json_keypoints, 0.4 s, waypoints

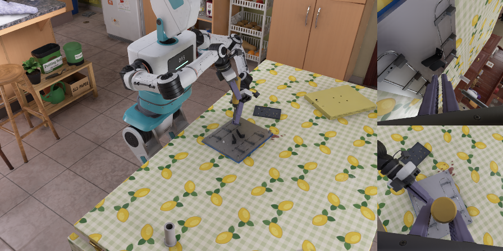R 423 53 264, 26 31 -91, 77 -64 0, 31. L 409 89 76, 26 -83 -49, 69 -19 70, 8. Base. Camera 1045 -1211 1153, -46 65 -61, 82 57 -2
{"right": {"points": [391.3, 16.0, 373.5, 403.2, 69.8, 263.8, 442.4, 36.9, 263.9]}, "left": {"points": [377.4, 188.9, 134.8, 418.8, 86.5, 85.7, 399.5, 91.9, 66.2]}, "base": [0.0, 0.0, 0.000]}

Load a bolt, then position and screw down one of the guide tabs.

{"right": {"points": [390.7, 15.8, 374.8, 414.5, 59.8, 265.2, 430.1, 46.7, 265.2]}, "left": {"points": [376.3, 187.9, 134.4, 422.5, 90.5, 79.9, 395.3, 87.1, 70.5]}, "base": [-0.1, 0.0, 0.000]}
